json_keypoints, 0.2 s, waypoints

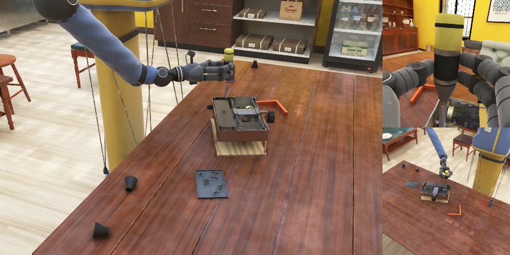R 518 -277 256, 78 62 4, 62 -78 0, 31, tips 0 -27 176, 15 26 178, -15 26 178. Base. Camera 870 -1639 757, -30 82 -48, 94 35 1
{"arm": {"points": [423.9, -351.5, 252.0, 501.8, -256.8, 256.1, 533.4, -296.4, 256.3], "thumb": [0.0, -27.1, 176.2], "index": [15.2, 26.2, 178.0], "middle": [-15.2, 25.9, 177.9]}, "base": [0.0, 0.0, 0.000]}

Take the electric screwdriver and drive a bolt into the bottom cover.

{"arm": {"points": [422.3, -351.4, 252.6, 504.7, -262.4, 256.9, 527.3, -290.7, 257.0], "thumb": [0.0, -6.6, 168.2], "index": [15.2, 10.9, 173.6], "middle": [-15.2, 10.5, 173.5]}}
